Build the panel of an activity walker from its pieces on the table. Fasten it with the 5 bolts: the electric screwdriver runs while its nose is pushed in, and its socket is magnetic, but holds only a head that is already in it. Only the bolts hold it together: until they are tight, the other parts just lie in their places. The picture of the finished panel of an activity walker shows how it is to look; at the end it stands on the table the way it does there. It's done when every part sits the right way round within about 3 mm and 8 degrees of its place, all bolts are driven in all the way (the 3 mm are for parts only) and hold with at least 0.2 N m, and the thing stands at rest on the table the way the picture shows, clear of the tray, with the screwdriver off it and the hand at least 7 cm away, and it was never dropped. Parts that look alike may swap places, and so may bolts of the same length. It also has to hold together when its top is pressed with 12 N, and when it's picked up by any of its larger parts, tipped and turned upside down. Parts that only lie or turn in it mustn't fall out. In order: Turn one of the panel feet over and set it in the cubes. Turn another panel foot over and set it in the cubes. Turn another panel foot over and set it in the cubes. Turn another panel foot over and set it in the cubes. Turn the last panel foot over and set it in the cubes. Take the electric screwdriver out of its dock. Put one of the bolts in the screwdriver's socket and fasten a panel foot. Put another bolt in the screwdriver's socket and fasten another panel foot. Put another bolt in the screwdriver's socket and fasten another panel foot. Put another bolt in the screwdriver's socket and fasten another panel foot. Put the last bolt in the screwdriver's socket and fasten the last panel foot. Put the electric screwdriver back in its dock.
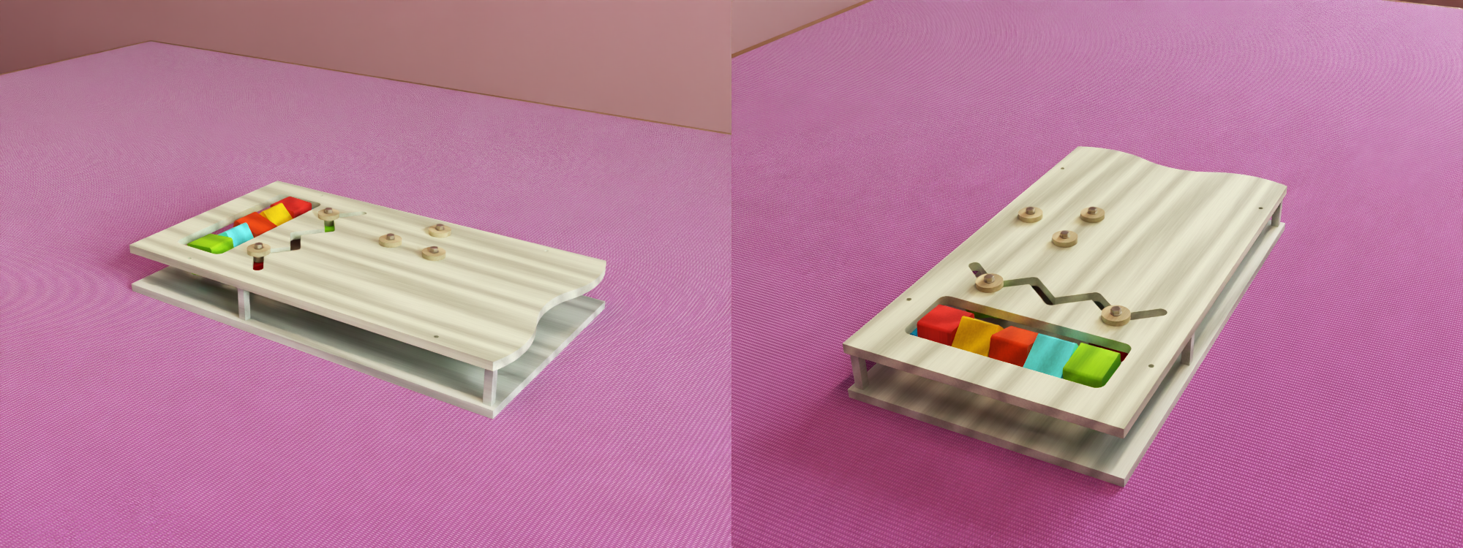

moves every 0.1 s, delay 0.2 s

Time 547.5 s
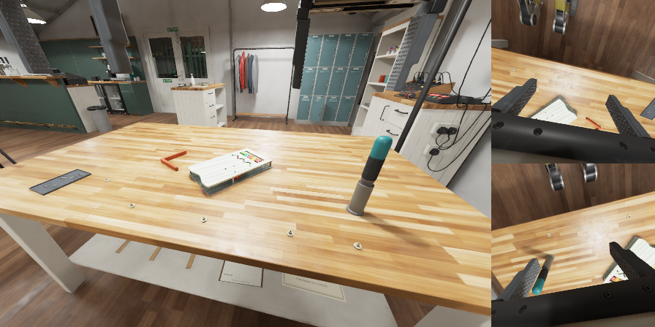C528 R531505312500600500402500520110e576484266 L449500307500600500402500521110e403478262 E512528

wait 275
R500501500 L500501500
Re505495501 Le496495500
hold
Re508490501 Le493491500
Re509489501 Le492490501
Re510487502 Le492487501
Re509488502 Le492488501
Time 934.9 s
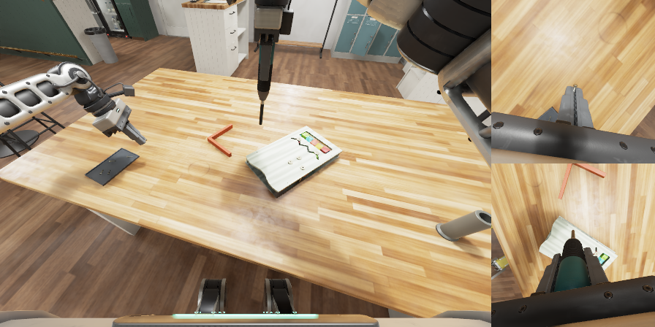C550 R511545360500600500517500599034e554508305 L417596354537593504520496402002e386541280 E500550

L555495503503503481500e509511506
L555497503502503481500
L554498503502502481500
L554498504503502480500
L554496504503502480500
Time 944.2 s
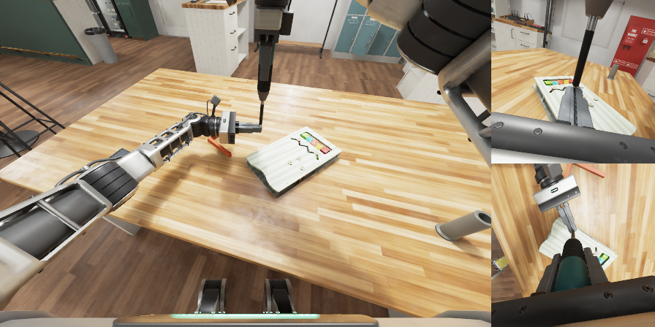C550 R511545360499600500517500599034e554508305 L511586360600505500500500400002e430570294 E500550

hold
hold
L500499500
L501500500
hold
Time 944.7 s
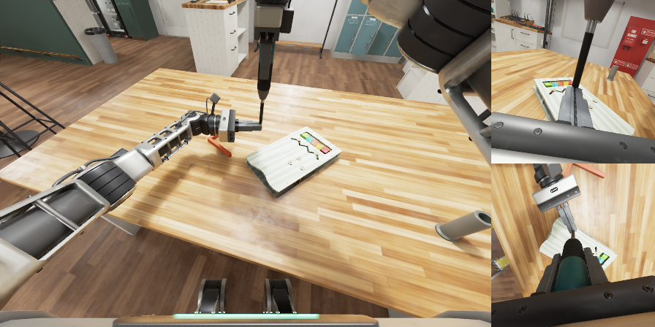C550 R511545360500600500517500599034e554508305 L511584360600504500500500400001e430570294 E500550

hold
hold
hold
hold
hold
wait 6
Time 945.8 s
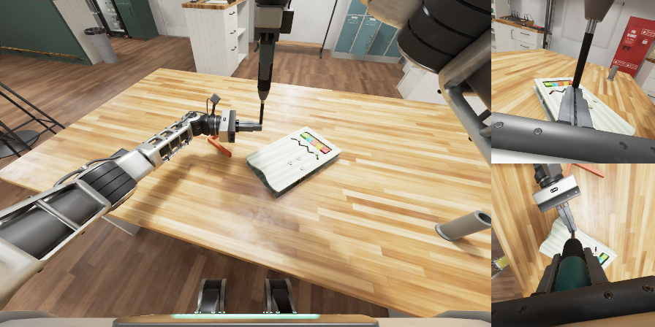C550 R511545360500600500517500599034e554508305 L512585360600504500500500400001e430570294 E500550

hold
hold
hold
hold
hold
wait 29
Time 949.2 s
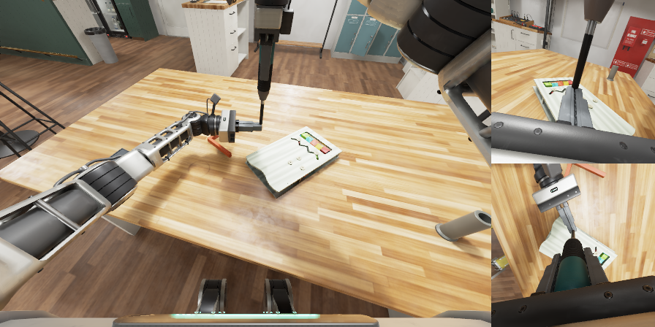C550 R511545360500600500517500599034e554508305 L512585360600504500500500400001e430570294 E500550

hold
hold
hold
hold
hold
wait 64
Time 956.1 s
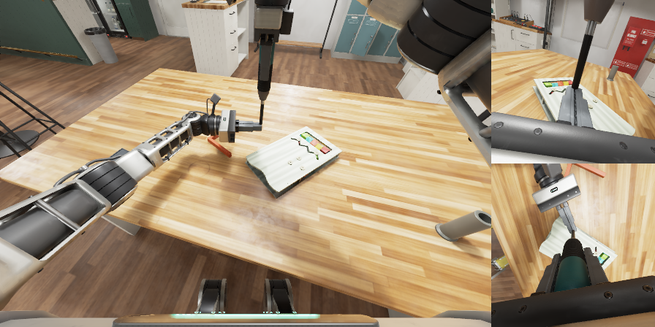C550 R511545360500600500517500599034e554508305 L512585360600504500500500400001e430570294 E500550

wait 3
L500499500500500500514
L500499500500500500509
hold
hold
R500498499 L498504499
L497508499
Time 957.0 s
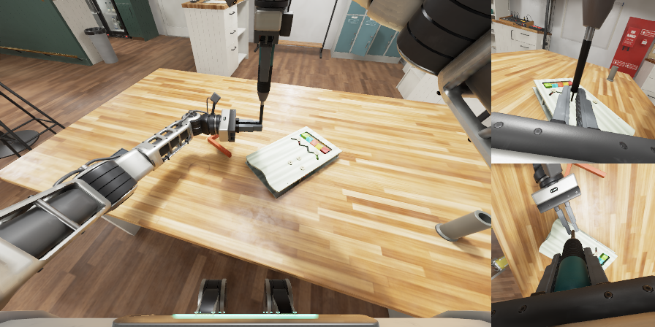C550 R511546360500600500517500599034e554509305 L512584360600504500500500400011e430570294 E500550

L491508499
L481505499
R502499500 L468503499501502502500
R507501501 L458503497504505506500
R515504504 L452504494508508510500
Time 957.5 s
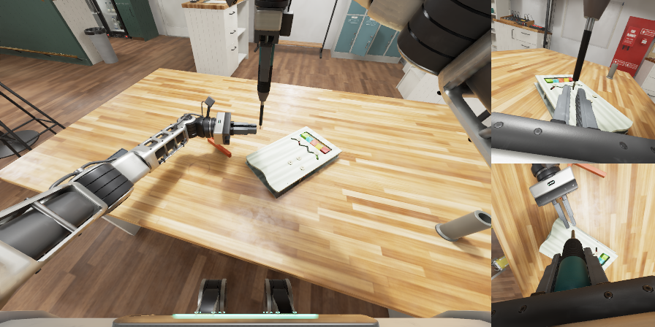C550 R511546360500600500517500599034e555509305 L504587360600505499499500400010e427570293 E500550

R523507508 L449505491511511514500
R529509509 L448505489512512517500
R532511509 L448506488512513517500
R533511508 L448506486512513517504
R532511508 L449507486512513517500
